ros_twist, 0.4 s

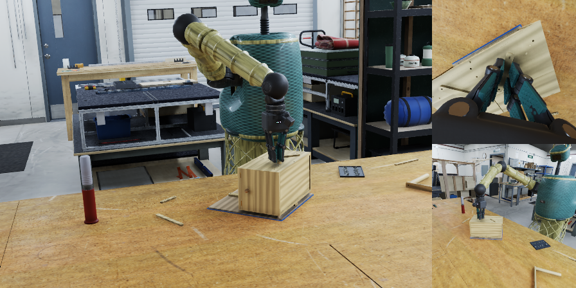R 883 -120 190, 0 -1 -100, 17 -99 0, 12. Base. Camera 2546 -441 626, -97 7 -22, 8 100 -5

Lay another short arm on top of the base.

twist: {linear: {x: 0.003, y: 0.002, z: -0.005}, angular: {x: 0.00, y: 0.00, z: 0.00}}
gripper: {position: 0.000}
cmd_vel: {linear: {x: 0.000, y: 0.000}, angular: {z: 0.000}}
